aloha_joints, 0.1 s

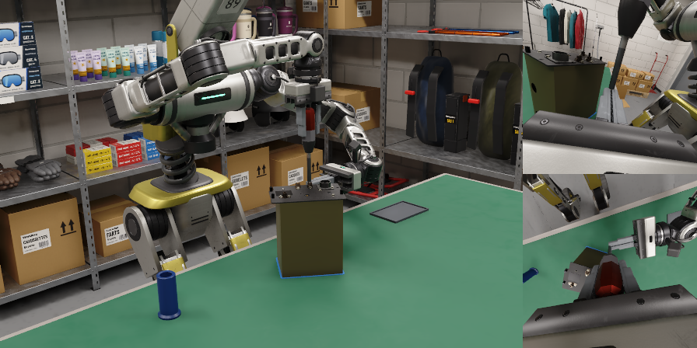R joints 113 -6 -88 83 -67 92 -85, 339 118 1062, 0 0 -100, 8 100 0, 33. L joints 22 62 -49 103 -23 61 -107, 339 127 917, -8 -100 0, -100 8 0, 1. Torso joints 385. Base. Camera 1395 -954 1420, -72 62 -30, 66 75 -4
[0.387, 1.082, -0.856, 1.806, -0.402, 1.069, -1.876, 0.01, 1.976, -0.110, -1.544, 1.448, -1.169, 1.598, -1.487, 0.30, 0.385, 0.000, 0.000, 0.000]

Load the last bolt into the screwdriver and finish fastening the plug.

[0.387, 1.083, -0.855, 1.806, -0.402, 1.069, -1.876, 0.00, 1.978, -0.111, -1.542, 1.445, -1.167, 1.603, -1.488, 0.21, 0.385, 0.000, 0.000, 0.000]
